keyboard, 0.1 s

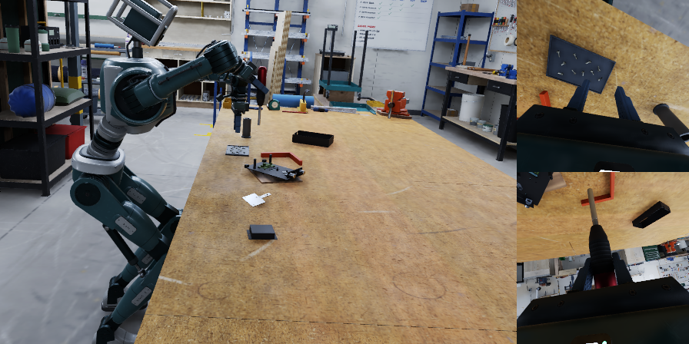R 32 224 1762, 75 61 26, -33 0 94, 34. L -65 424 1971, 0 100 0, -17 0 99, 46. Base. Camera 511, 2 30 95, 100 -6 0

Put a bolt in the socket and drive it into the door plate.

R> x34 B 0 0 -1.4
